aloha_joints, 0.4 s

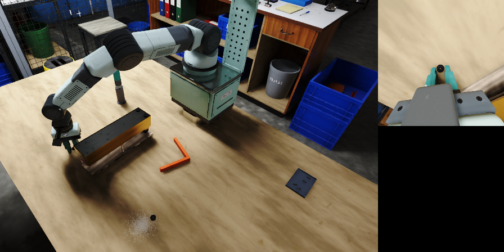R joints 0 77 -31 66 43 48 80, 578 -198 12, 0 0 -100, -87 50 0, 21. Camera 754 585 790, -55 -48 -68, -69 72 4
[0.004, 1.344, -0.548, 1.152, 0.747, 0.840, 1.401, 0.23]

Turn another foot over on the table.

[0.005, 1.343, -0.546, 1.153, 0.749, 0.836, 1.398, 0.35]
